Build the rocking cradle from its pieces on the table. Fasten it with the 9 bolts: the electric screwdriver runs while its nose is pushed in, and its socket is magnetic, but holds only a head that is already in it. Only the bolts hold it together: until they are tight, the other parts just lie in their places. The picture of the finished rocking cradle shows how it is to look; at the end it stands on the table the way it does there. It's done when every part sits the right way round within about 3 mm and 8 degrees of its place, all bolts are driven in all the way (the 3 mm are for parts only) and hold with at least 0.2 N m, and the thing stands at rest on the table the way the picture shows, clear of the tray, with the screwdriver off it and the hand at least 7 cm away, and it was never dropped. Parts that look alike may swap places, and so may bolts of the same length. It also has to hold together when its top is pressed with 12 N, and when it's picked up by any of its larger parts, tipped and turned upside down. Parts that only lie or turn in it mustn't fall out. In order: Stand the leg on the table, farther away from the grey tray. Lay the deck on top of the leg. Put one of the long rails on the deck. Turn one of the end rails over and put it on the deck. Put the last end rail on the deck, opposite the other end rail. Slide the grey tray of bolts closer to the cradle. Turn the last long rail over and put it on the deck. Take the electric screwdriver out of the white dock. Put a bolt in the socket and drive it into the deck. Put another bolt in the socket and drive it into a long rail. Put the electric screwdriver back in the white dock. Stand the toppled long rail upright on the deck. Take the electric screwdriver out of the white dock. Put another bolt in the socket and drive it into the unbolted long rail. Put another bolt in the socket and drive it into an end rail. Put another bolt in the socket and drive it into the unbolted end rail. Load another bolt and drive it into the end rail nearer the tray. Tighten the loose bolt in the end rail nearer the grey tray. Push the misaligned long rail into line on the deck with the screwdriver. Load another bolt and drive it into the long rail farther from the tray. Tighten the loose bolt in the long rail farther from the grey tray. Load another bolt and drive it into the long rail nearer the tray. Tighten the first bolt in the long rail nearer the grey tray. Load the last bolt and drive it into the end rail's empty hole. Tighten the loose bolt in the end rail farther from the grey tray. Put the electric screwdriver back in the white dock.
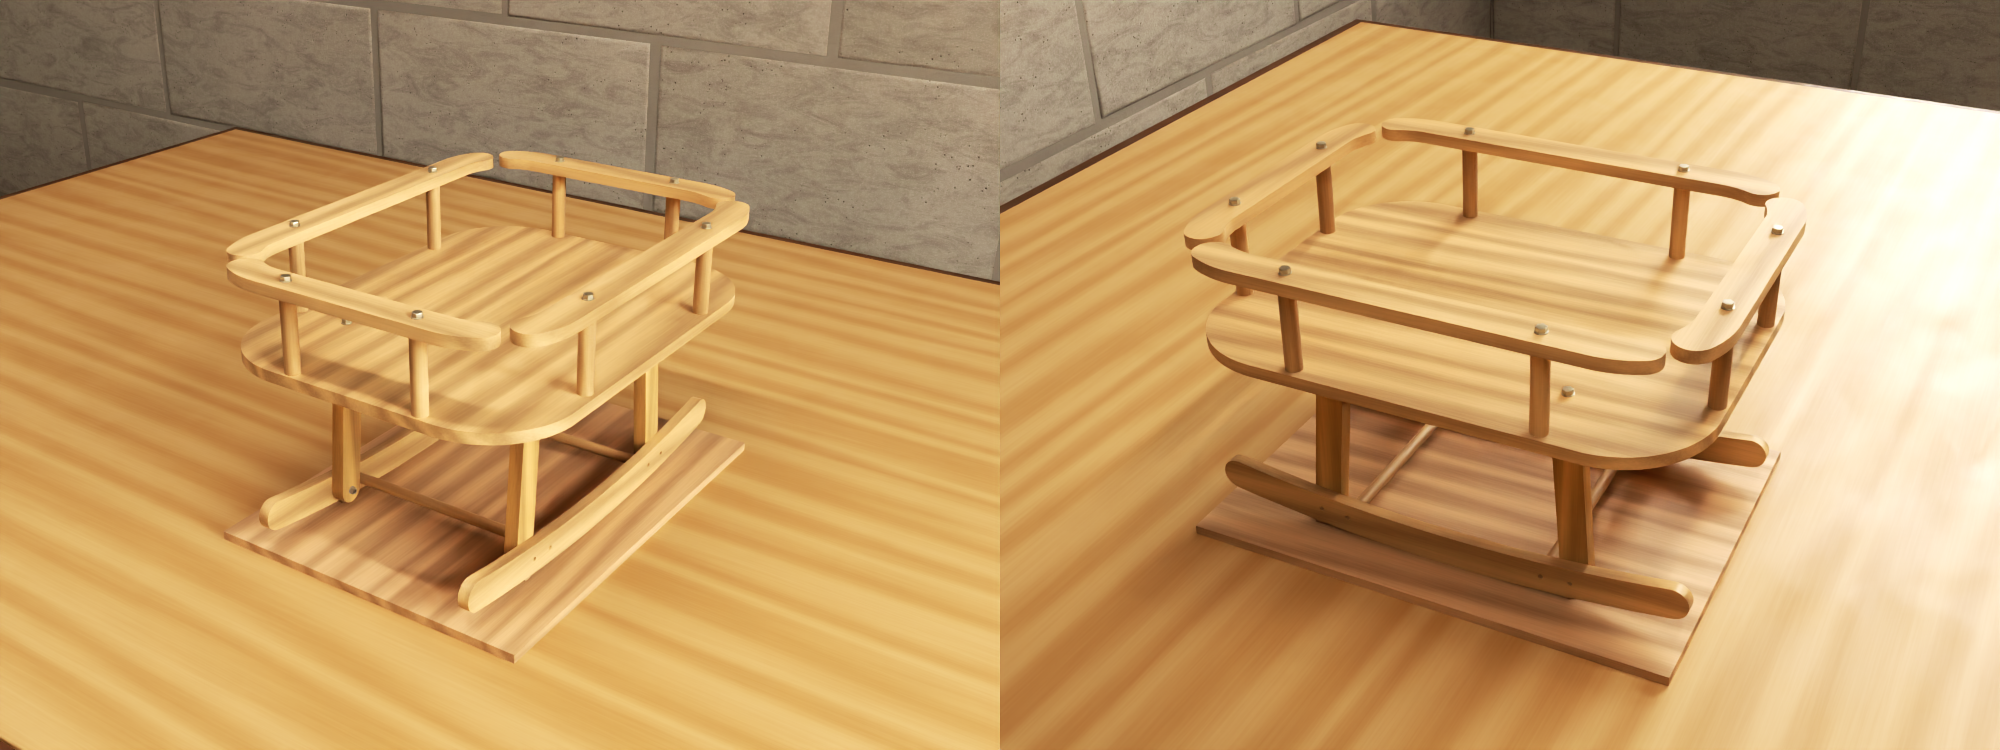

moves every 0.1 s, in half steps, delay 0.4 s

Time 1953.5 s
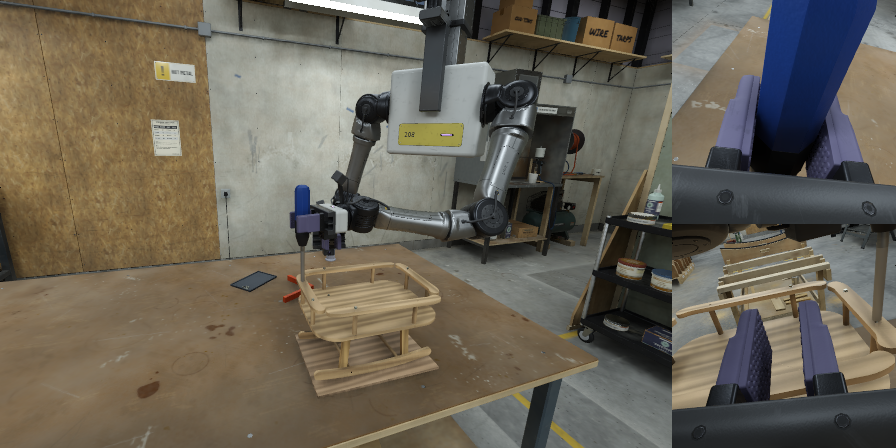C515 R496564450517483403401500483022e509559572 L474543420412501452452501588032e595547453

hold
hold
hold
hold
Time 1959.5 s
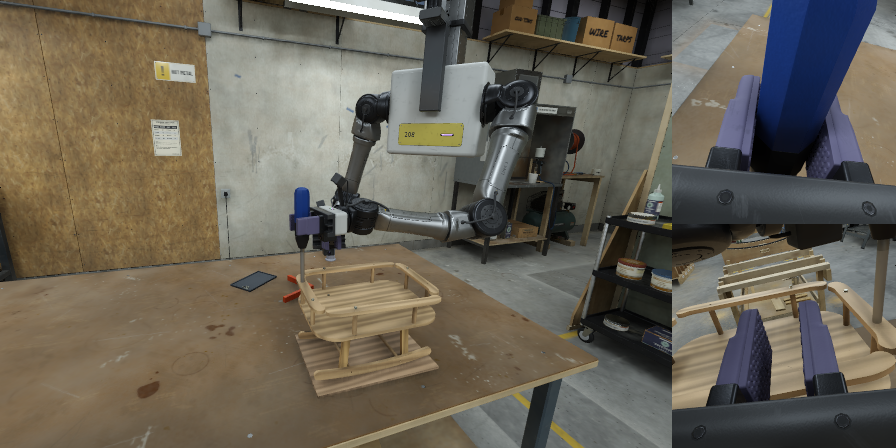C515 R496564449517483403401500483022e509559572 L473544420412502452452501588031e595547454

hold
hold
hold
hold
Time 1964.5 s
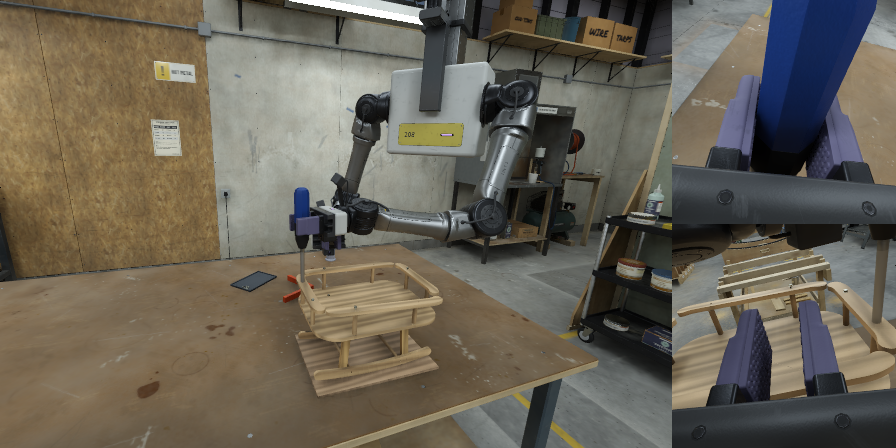C515 R496564449517483403401500483022e509559572 L473544420412502452452501588032e595547454

hold
hold
hold
hold
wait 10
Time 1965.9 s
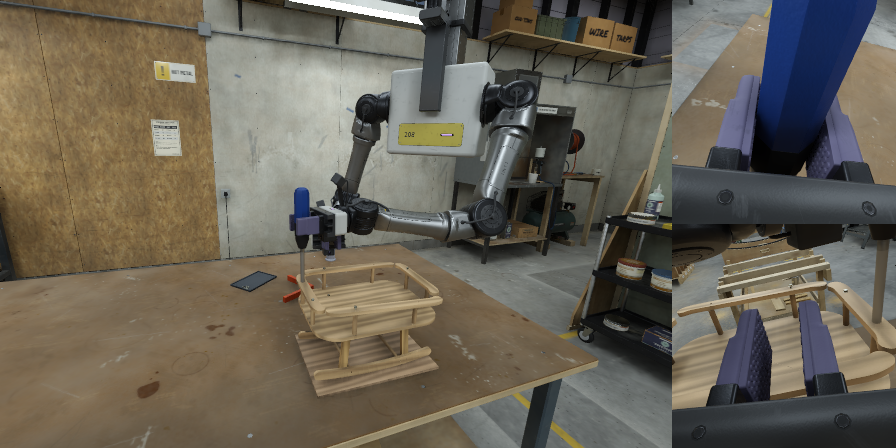C515 R496564449517483403401500483022e509559572 L473544420412502452452501588032e595547454

hold
hold
hold
hold
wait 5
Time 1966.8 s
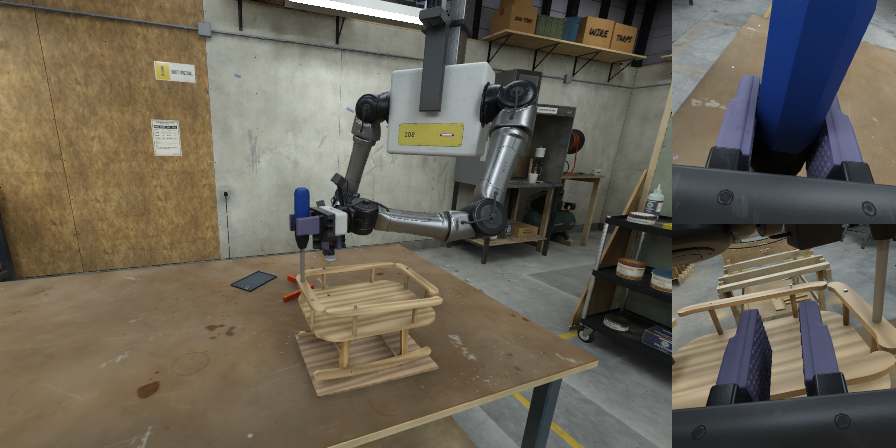C515 R496564449517483403401500483022e509559572 L473544420412502452452501588032e595547454

hold
hold
hold
hold
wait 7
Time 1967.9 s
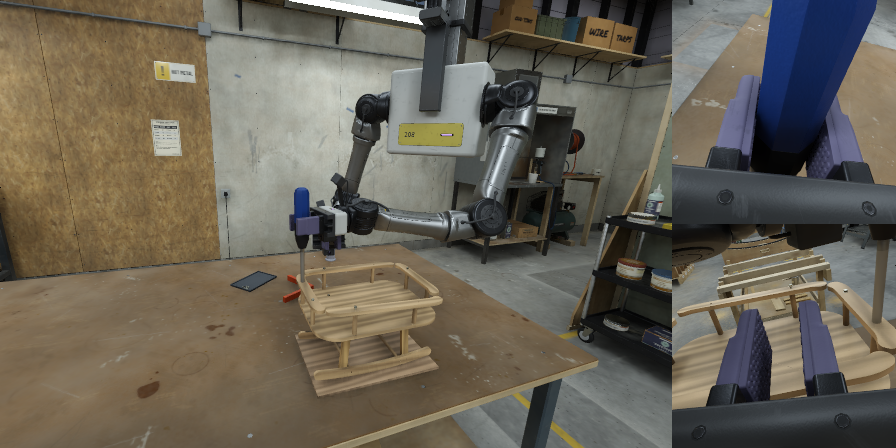C515 R496564450517483403401500483022e509559572 L473544420412502452452501588032e595547454

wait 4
R499500501500500503506 L501502501
R497500503501500513500 L500472497500494500500
R496498504500500527500 L499440496501490501500
R493498504501498543500 L497444497500492500500
R487496501500496557500
R484498504503496565500
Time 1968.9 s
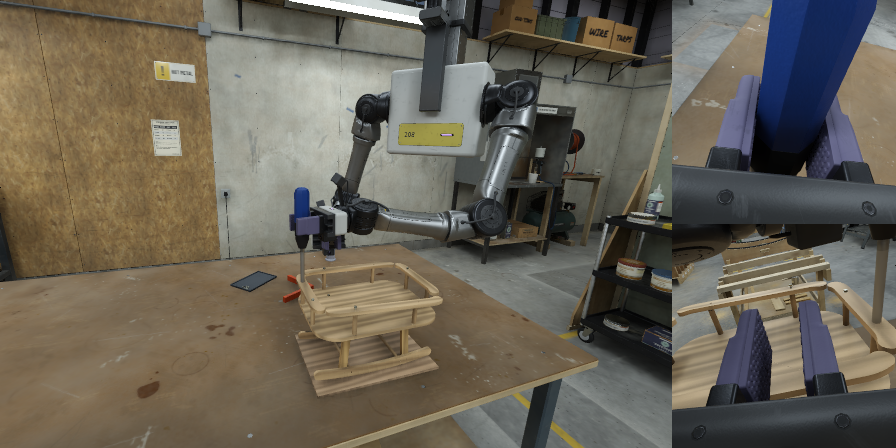C515 R496564450517483403401499483022e509559572 L473544420412502452452501588032e595547454

R484500506501494567500
R481502509501492567500
R480504510501492567500e439472513
R478506512501490567500
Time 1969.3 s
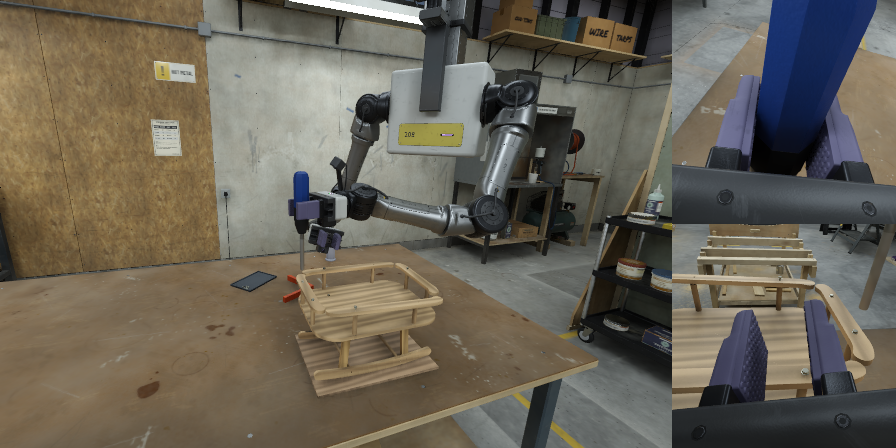C515 R495563450521488403405476482028e503557574 L473536419415502447447501585032e593544450

R477510513503488565500
R474514513503486565500
R473516514502484564500
R471518516502482564500
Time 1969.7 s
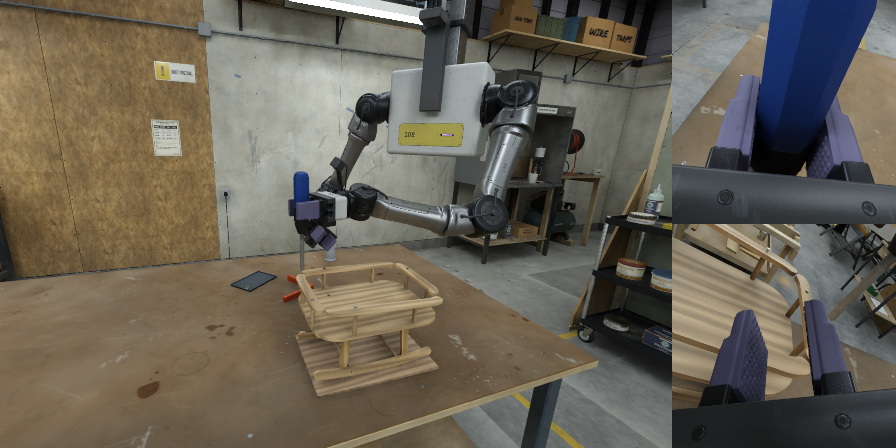C515 R491564452528504404433429477028e491552576 L473536420415502447447501585032e593545451

R470522517504480564500
R468526518506478563500
R462528518505476561500
R461532522505474561500
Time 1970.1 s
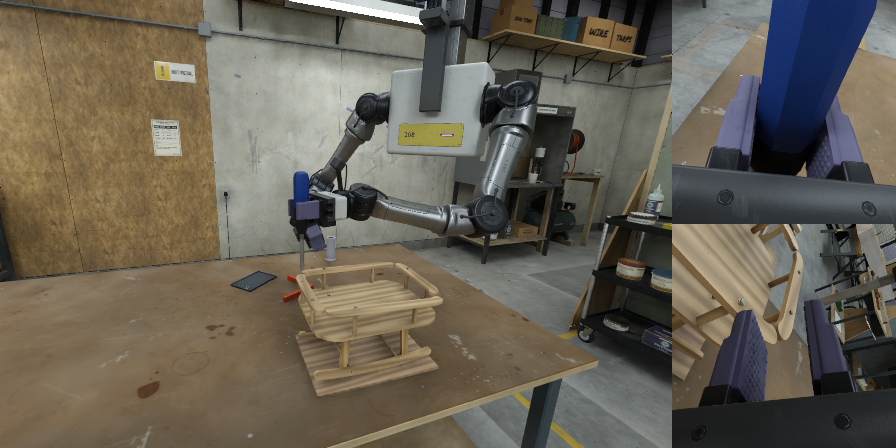C515 R485566455532520407477407472028e480546578 L473536420415502447447501585032e593545451

R458536528507474561500 L500498500
R456540532509472560500
R455542536509470560500
R450544538509468557500
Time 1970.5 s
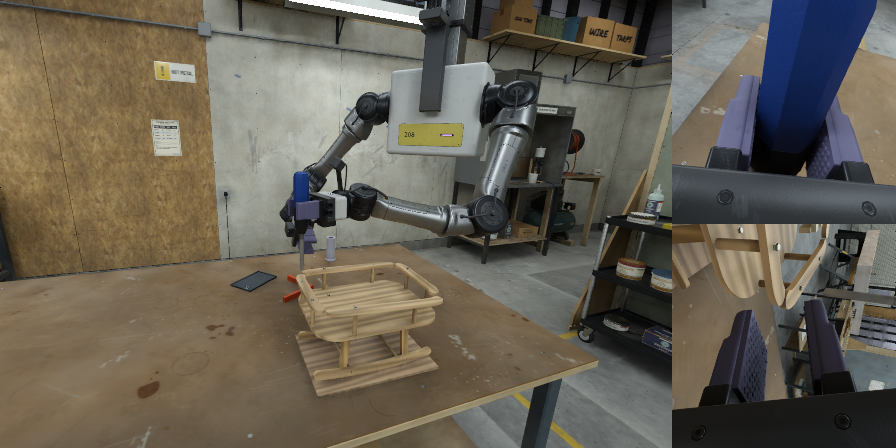C515 R480571459533537413521407469028e471539579 L473536420415502447447501585032e593545451

R449544536510466556500
R445546540515464554500
R443550544516462553500
R439552548518462552500
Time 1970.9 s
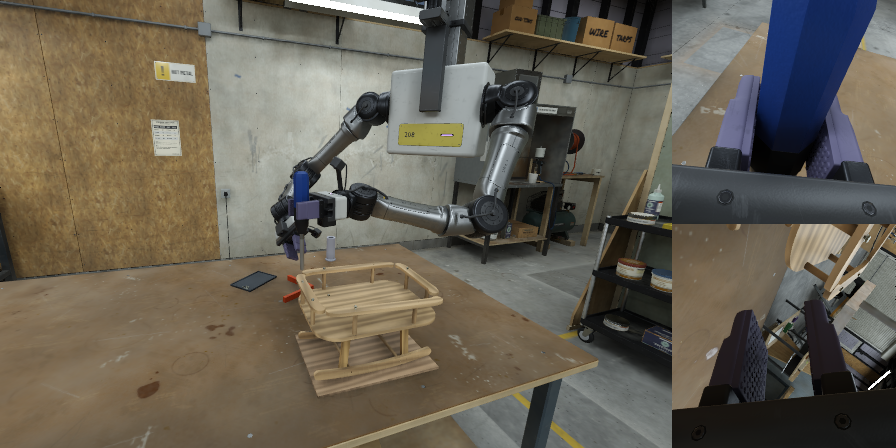C515 R469580466528557423570433475028e465533580 L473536420415502447447501585032e593545451

R437554550518460552500
R437554553519458548500
R435552554522458545500
R434550555525458545500
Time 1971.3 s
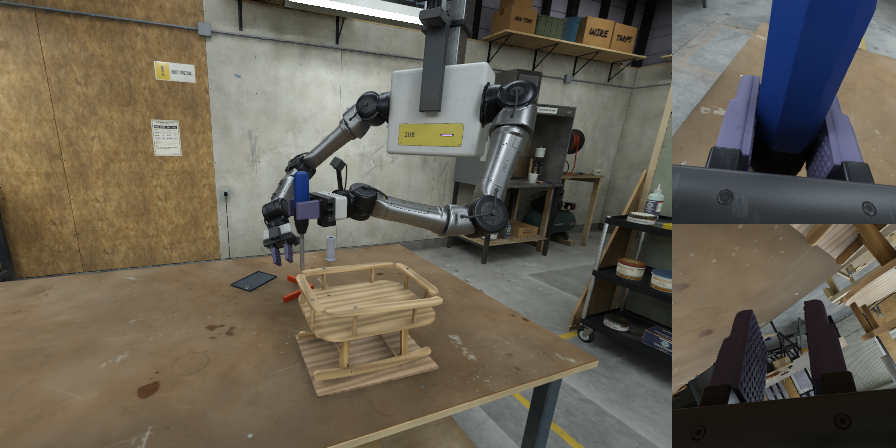C515 R457590475520574436595469494028e460528580 L473536420415502447447501585032e593545451

R433550557527456544500
R428550558528456539500
R427548556531456537500
R428544558531456534500
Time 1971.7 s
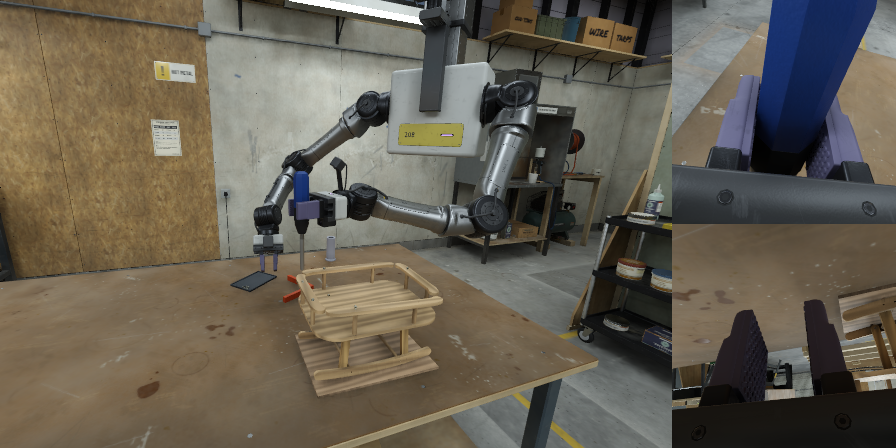C515 R444602486508588452597503522028e457524579 L473536420415502447447501585032e593545451

R433540557531458531500
R444532549527466524500
R459520535521478516500
R477510519511488509500
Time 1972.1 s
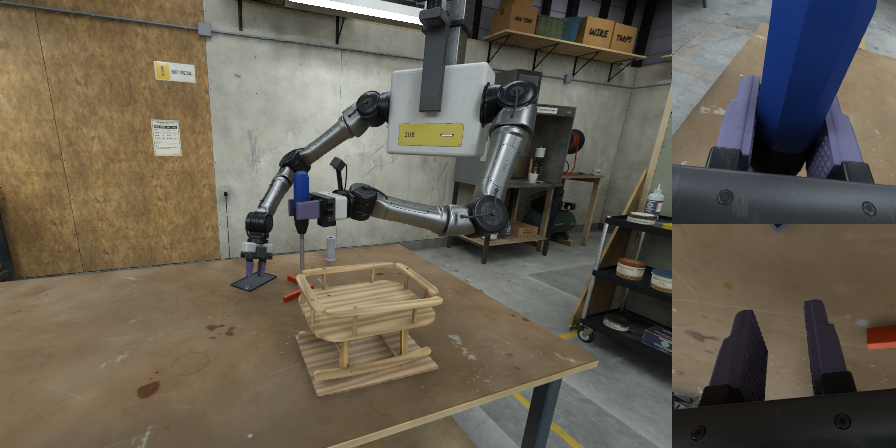C515 R428613499493596472580522556028e455523575 L473536420415502447447501585032e593545451

R493504507504496504500
hold
hold
hold
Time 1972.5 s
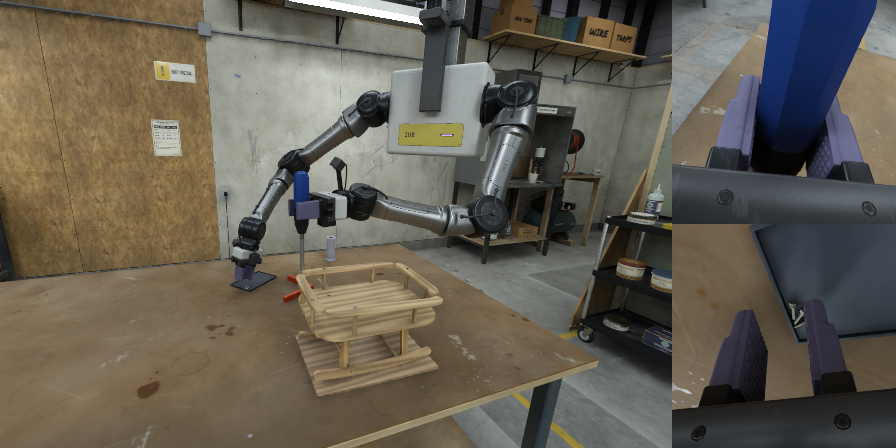C515 R416619509481597488559521578028e455524571 L473536420415502447447501585032e593545451

hold
hold
hold
hold
hold
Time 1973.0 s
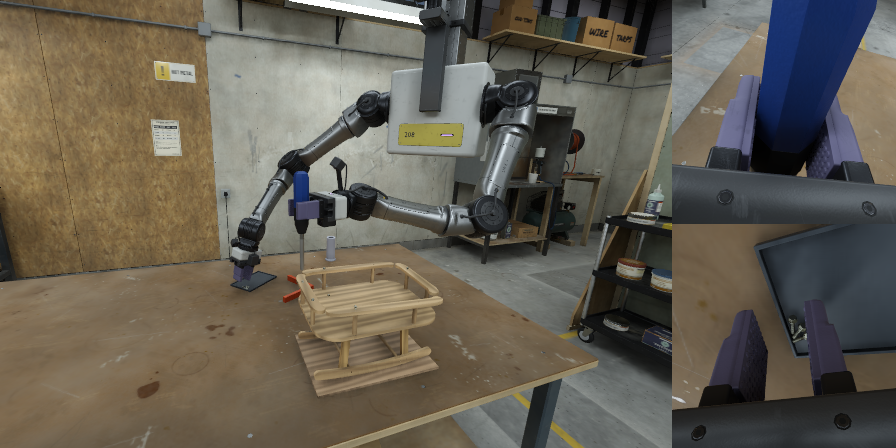C515 R415620510479597489557521579028e455524571 L473536420415502447447501585032e593545451

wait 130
L503490497
L512474495
L529458487
L552452477
L571456468499502501500e566494453
L582466462
L587476461500502500500
L586486464501502501500
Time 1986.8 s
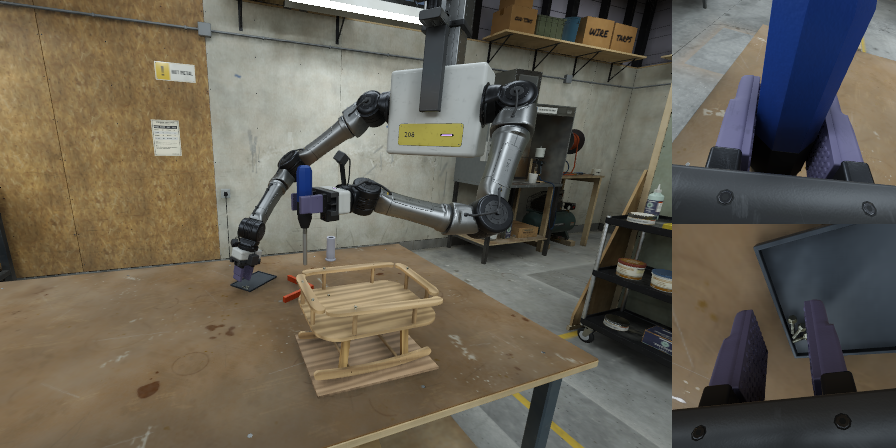C515 R415620510479597489557521579028e455524571 L476531419415502447447501585032e596544447

L584492464
L584496464500502500500
L582498462
L584504464
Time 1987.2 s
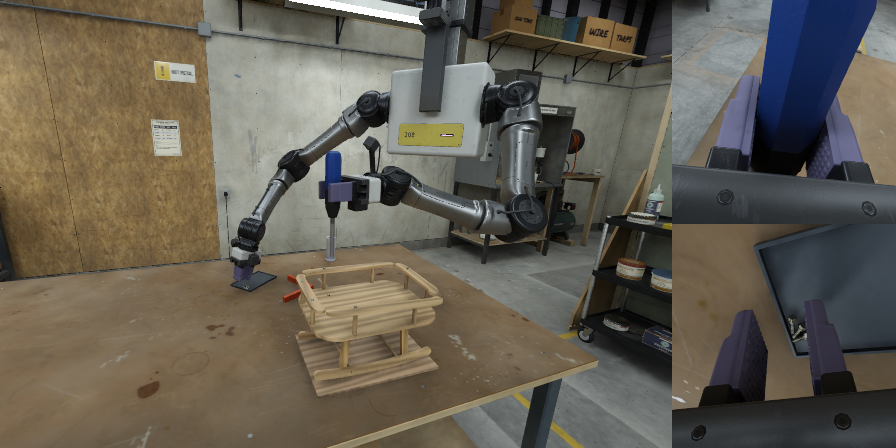C515 R415620510479597489557521579028e455524571 L491524412414502448448501586032e612542437

L585512465500502500500e588490501
L585518465
L583526467499502501500
L579536468
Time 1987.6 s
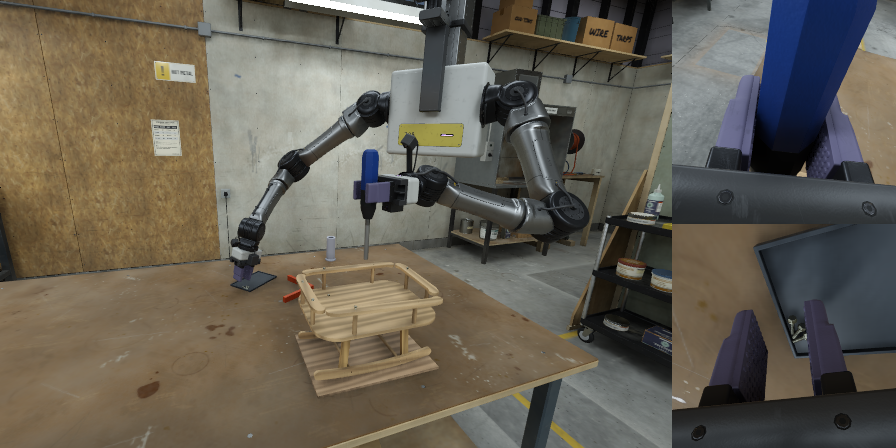C515 R415620510479597489557521579028e455524571 L511522404414502450450500586032e631539431

L566546474500502500500
L543552485
L520548492
L506540497
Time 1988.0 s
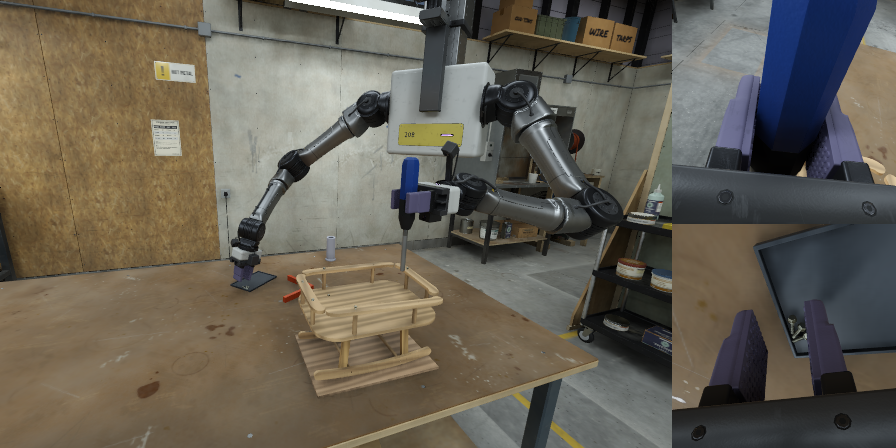C515 R415620510479597489557521579028e455524571 L529526397413501451451500587032e650536432

L501534499
L500530500
L500524500
L499510499
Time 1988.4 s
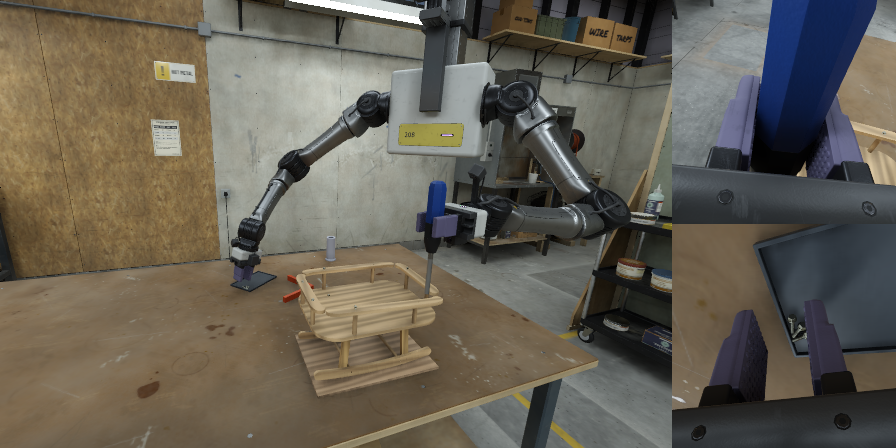C515 R415620510479597489557521579028e455524571 L540537393412501452452500588032e658539439

L499502499
hold
hold
hold
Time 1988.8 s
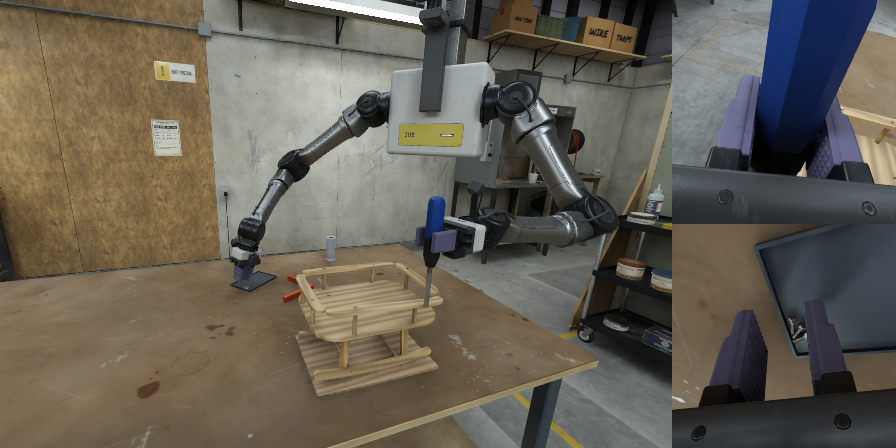C515 R415620510479597489557521579028e455524571 L540544393412501452452500588032e657543444

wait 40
L499500501
L500502506
L498504510
L497502508
L496500504
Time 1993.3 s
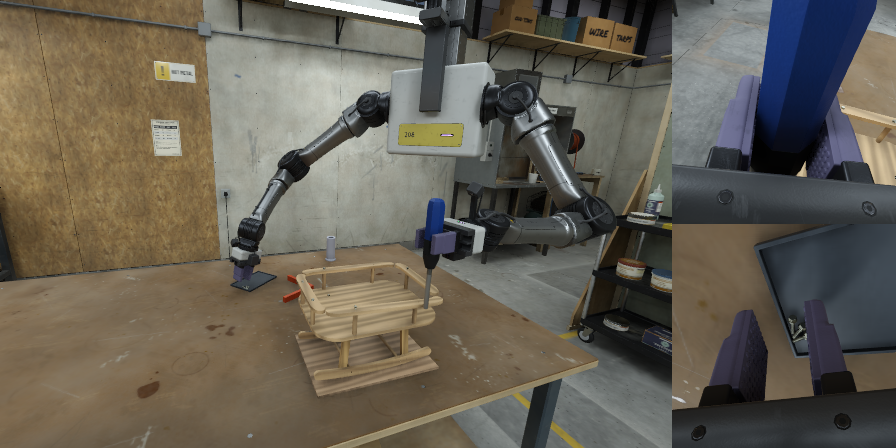C515 R415620510479597489557521579028e455524571 L540544393412501452452500588032e657543444

L496498504
L497498506
L497498508
L498500507
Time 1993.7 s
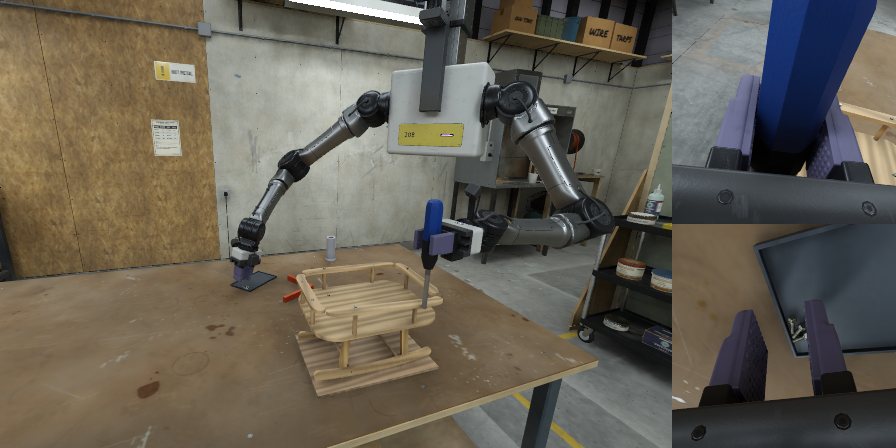C515 R415620510479597489557521579028e455524571 L540545394412502452452500588032e656544445

L498500507
L498498504
L497498506
L497498506
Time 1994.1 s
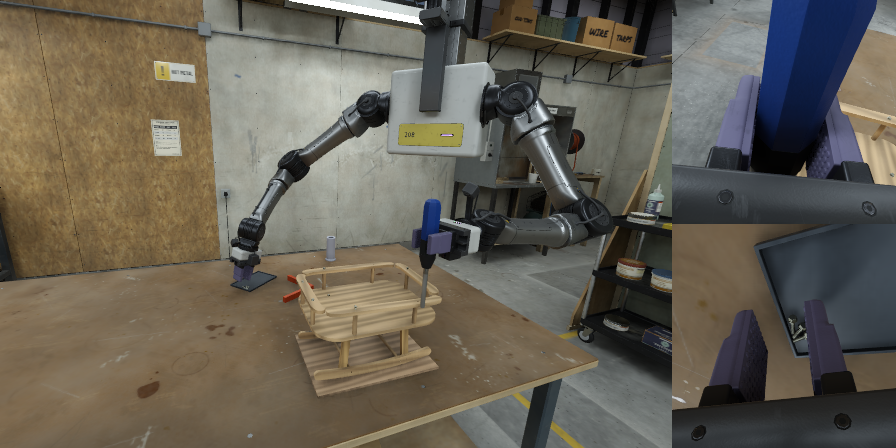C515 R415620510479597489557521579028e455524571 L539545396412501452452500588032e656545446

hold
hold
hold
hold
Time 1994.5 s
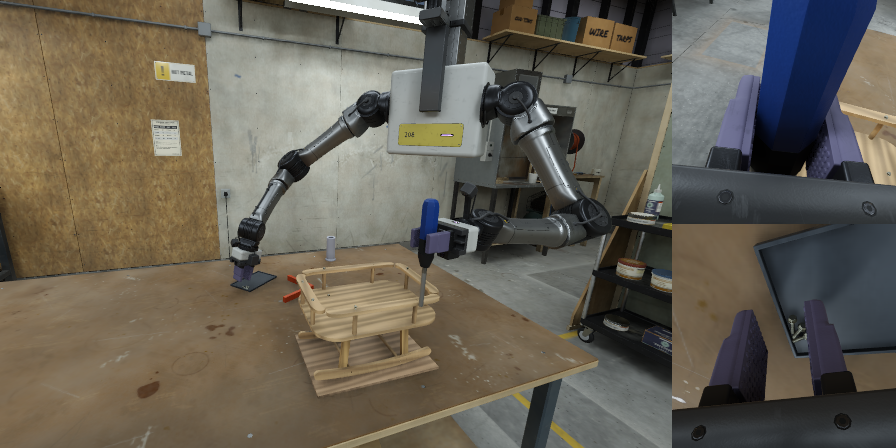C515 R415620510479597489557521579028e455524571 L538545397412501452452501588032e656545446

hold
hold
L500498500
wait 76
R500502500500500500497 L501498499
R497508500500500500508 L502494493
R493516501 L503486489
R492520500500498500500 L503474492
R492516500500498500497 L502464496
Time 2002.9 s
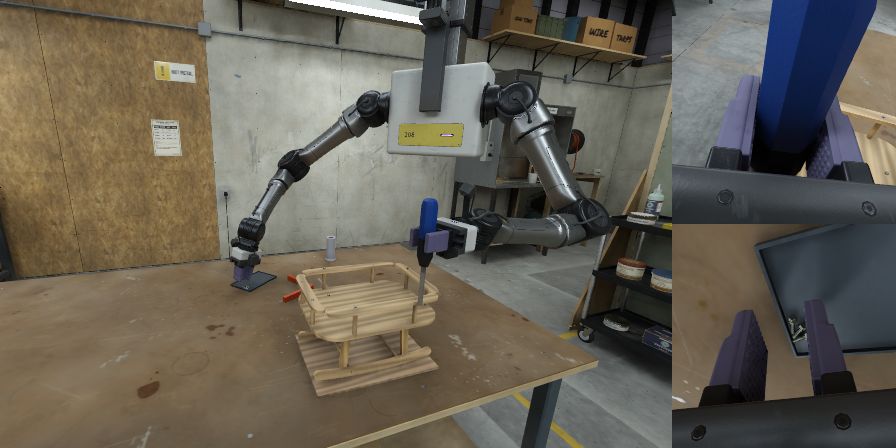C515 R415620510479597489557521579028e455524571 L538545398412501452452500588032e656545446

R494508500 L500464497
L499468499
R500500500500500500508 L499482499
R500500500500500500497
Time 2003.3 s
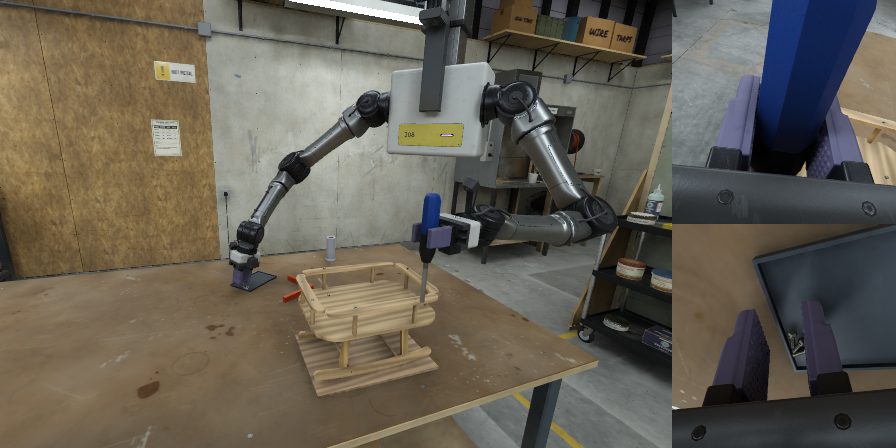C515 R414623510479597489557521580026e456526569 L539541396413501452452500587032e657543444

hold
R500500500 L500498500
hold
R500500500500500500497
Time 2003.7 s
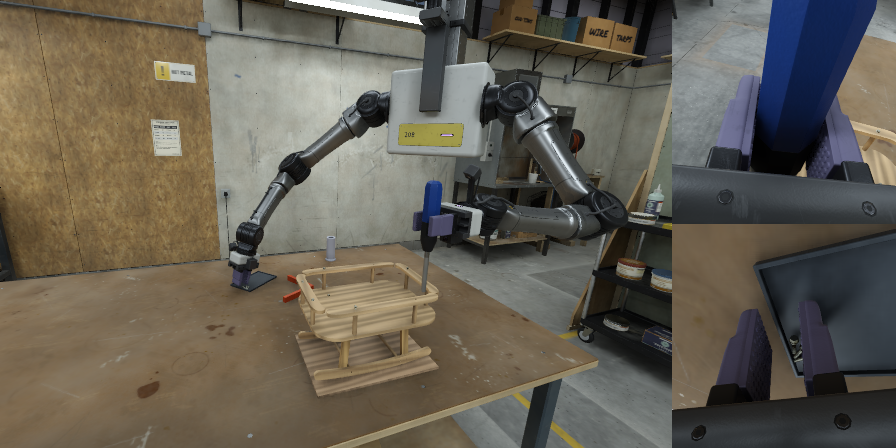C515 R414624510479597489557521580022e456526568 L539536396412501452452500588032e658539439

hold
R500500500500500500497
hold
hold
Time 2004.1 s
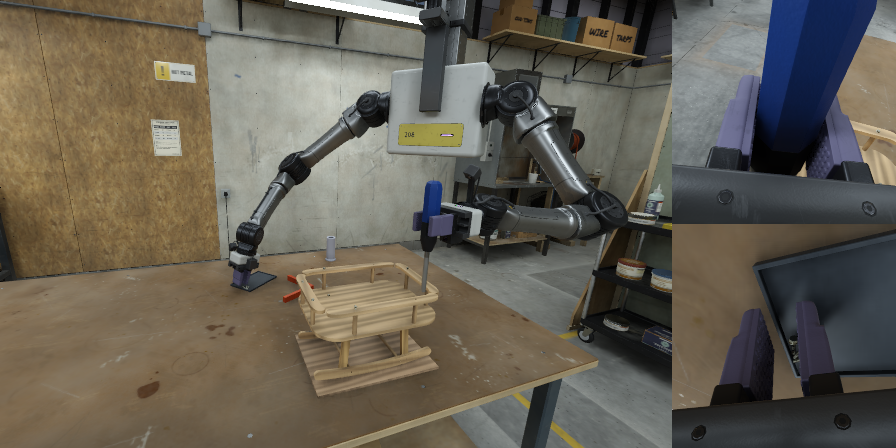C515 R414624510479597489557521580016e456526568 L539536396413501452452500588032e658539439

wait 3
R499500499500500500503
hold
hold
R500500500500500500497
hold
hold
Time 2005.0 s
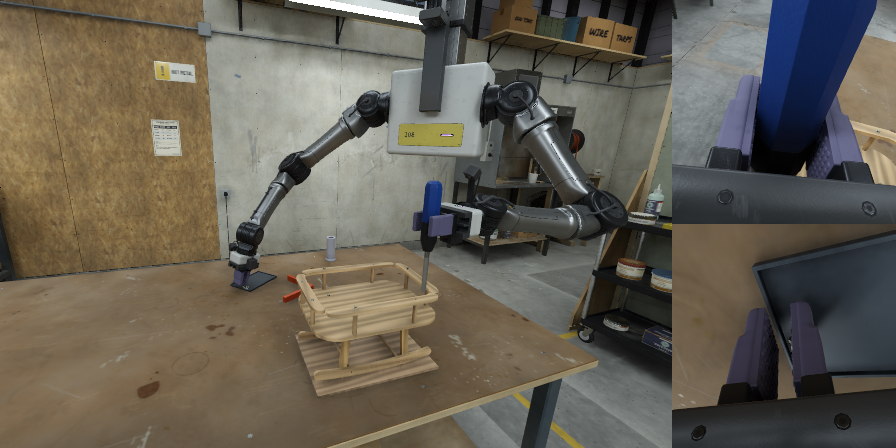C515 R414624511479597489557521580013e456526568 L539536396413501452452500588032e658539439

R500500500500500500508
hold
hold
hold
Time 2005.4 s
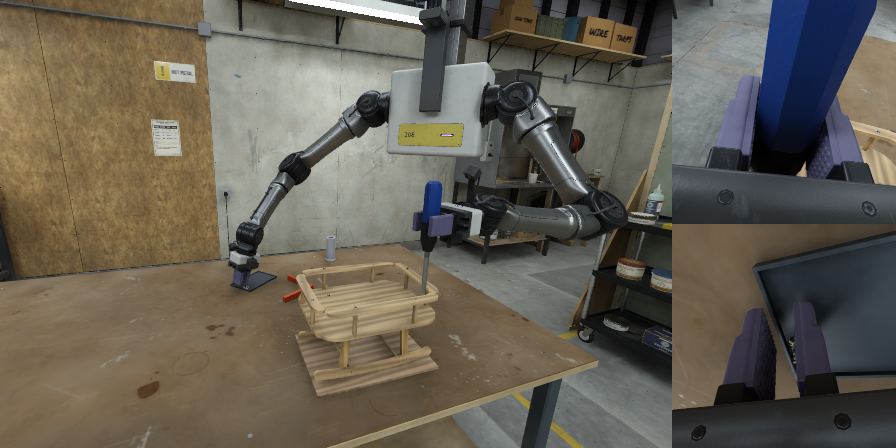C515 R413624511479597489557521580013e456526568 L539536396412501452452500588032e658539439

R500498500500500500497
hold
R499500499
R500502497500500500508
R500500497
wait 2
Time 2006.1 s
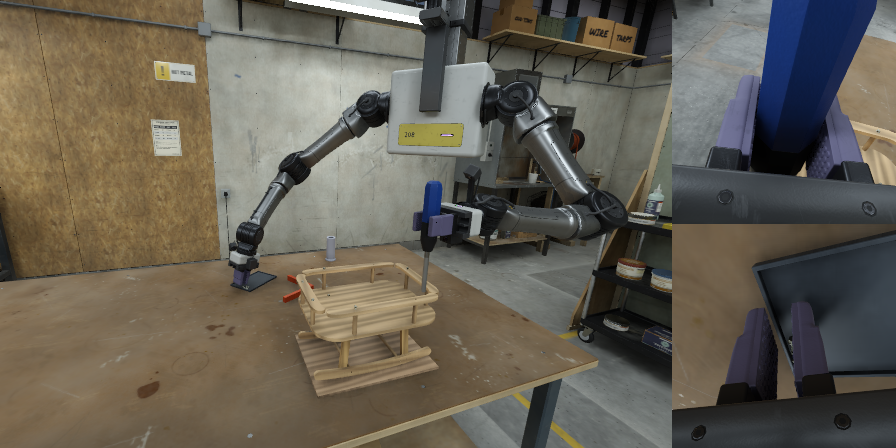C515 R414624511479597489557521580014e456526568 L539536396412501452452500588032e658539439

R500500500
hold
hold
hold
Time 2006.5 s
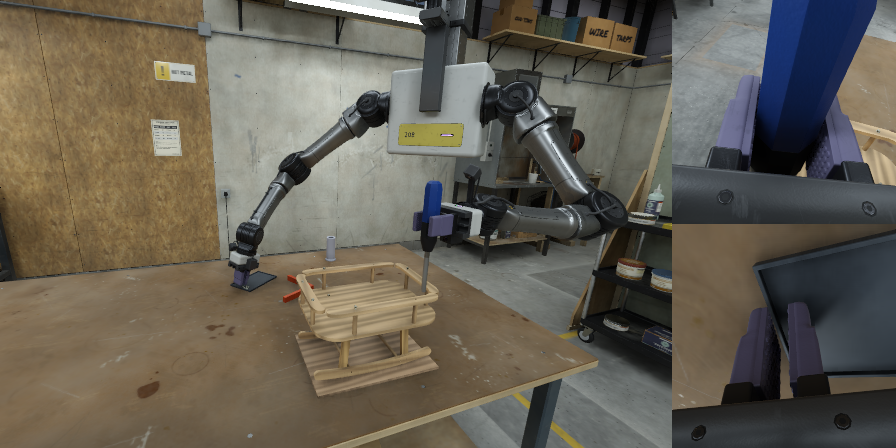C515 R413624510479597489557521580012e456526568 L539536396412501452452500588032e658539439

R500500500500500500503
hold
hold
hold
R499500499500500500503
R499500499500500500497
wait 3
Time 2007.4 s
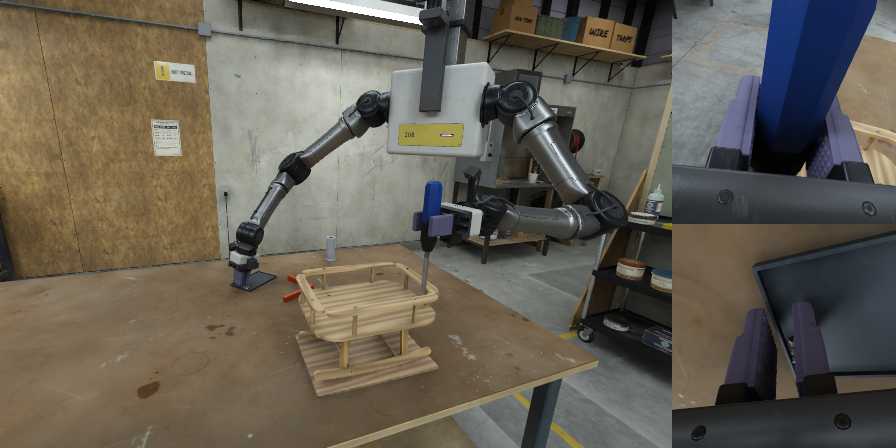C515 R414624511479597489556521580015e456526568 L539536396412501452452500588032e658539439

hold
hold
hold
hold
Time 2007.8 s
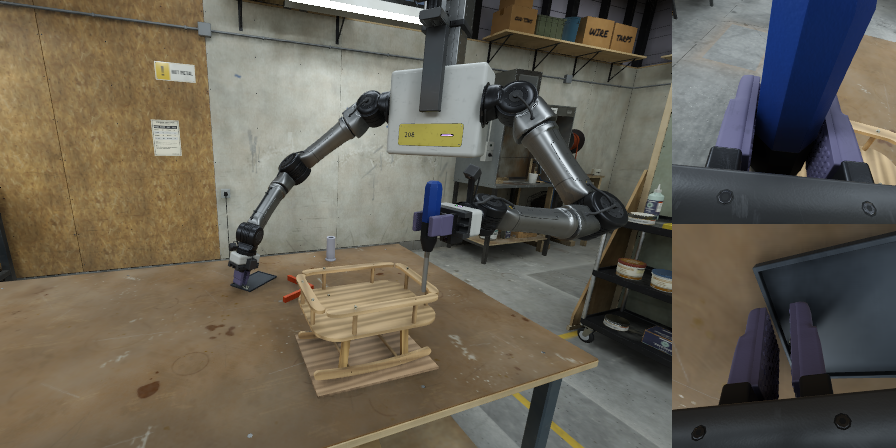C515 R413624511479597489557521580012e456526568 L539536396413501452452500588032e658539439

R500500500500500500503
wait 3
R500500500500500500497
hold
hold
R501498499500500500508
hold
R499500499
hold
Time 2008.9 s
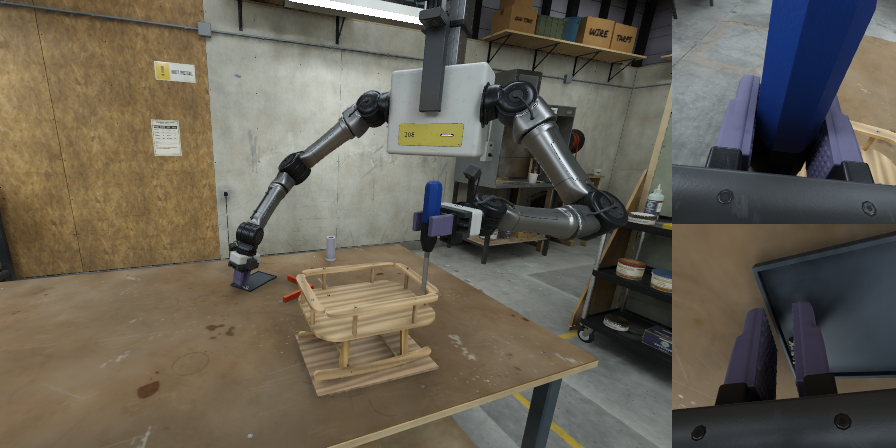C515 R413624511479597489556521580015e456526568 L539536396412501452452500588032e658539439

hold
hold
hold
R500500500
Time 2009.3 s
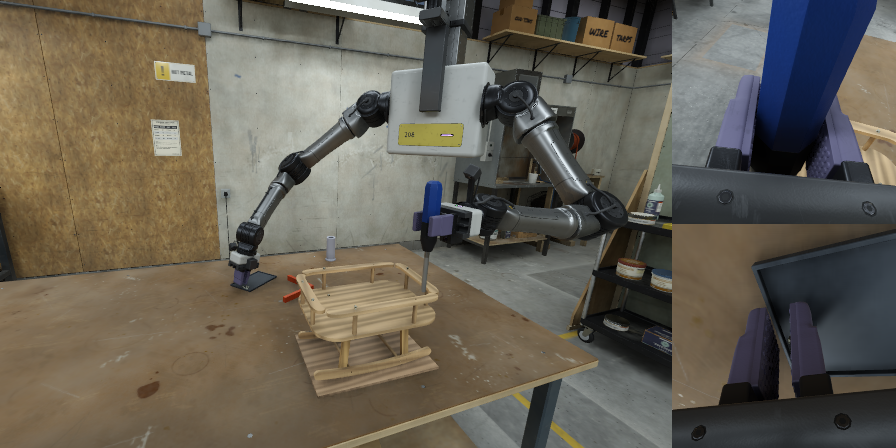C515 R414624511479597489556521580012e456526568 L539536396412501452452500588032e658539439

hold
R500500500500500500503
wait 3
R500500500500500500497
hold
hold
R499500499500500500508
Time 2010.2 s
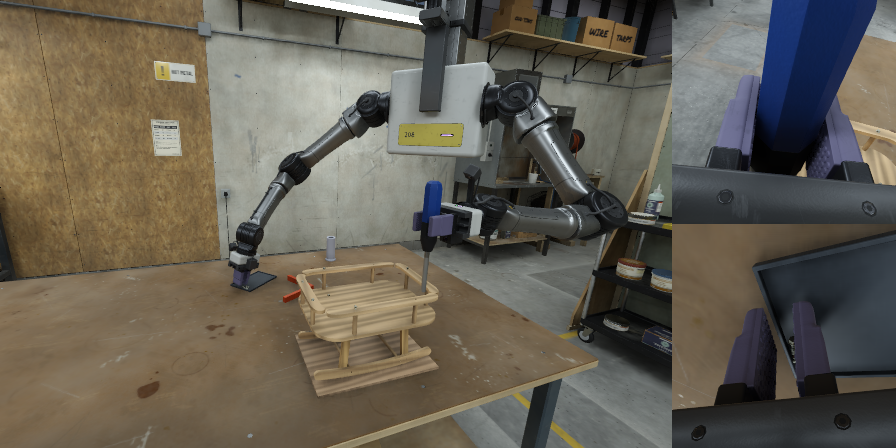C515 R413624511479597489556521580016e456526568 L539536396412501452452500588032e658539439

R499500499500500500508
hold
hold
hold
hold
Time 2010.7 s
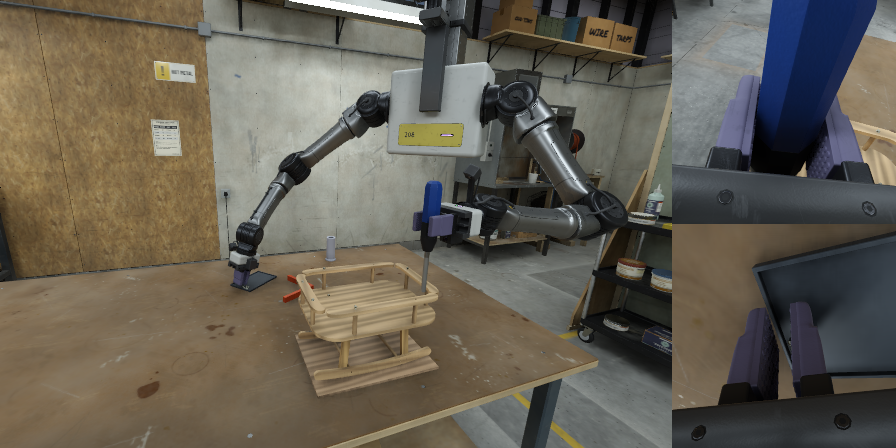C515 R413624511479597489556521580013e456526568 L539536396412501452452500588032e658539439

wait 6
R500500500500500500503
hold
hold
R500498500500500500497
hold
hold
hold
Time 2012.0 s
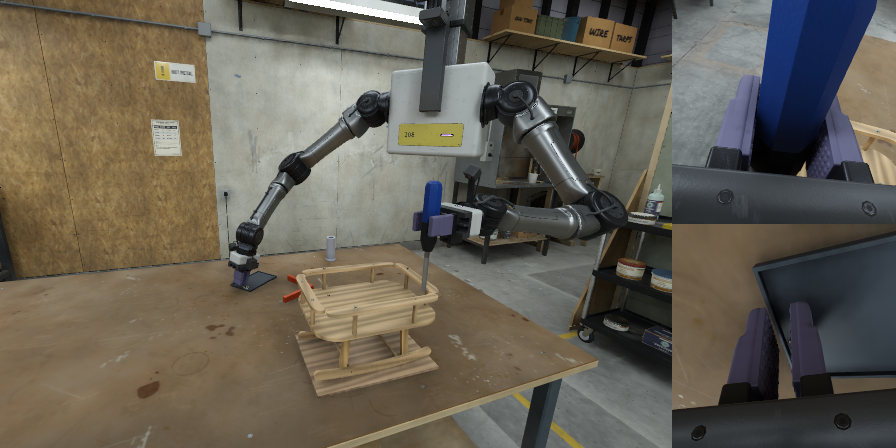C515 R413624511479597489556521580015e456526568 L539536396412501452452500588032e658539439

hold
hold
hold
R500500497500500500503
